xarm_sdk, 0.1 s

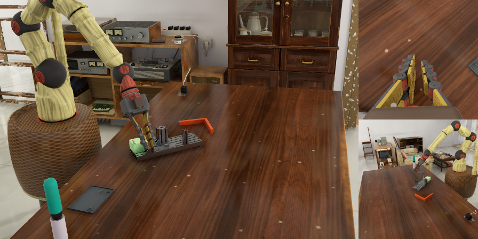R 539 -204 128, 44 -38 -81, -65 -76 0, 11. Base. Camera 1090 -1492 809, -29 87 -39, 95 30 -4
arm.set_servo_cartesian([539.0, -203.6, 127.6, 179.9, -35.8, -40.5])
arm.set_gripper_position(74)
base.move(0.0, 0.0, 0.0)

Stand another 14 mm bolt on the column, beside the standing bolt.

arm.set_servo_cartesian([534.3, -228.1, 122.2, 190.5, -29.9, -60.8])
arm.set_gripper_position(73)
base.move(0.0, -0.1, 0.0)
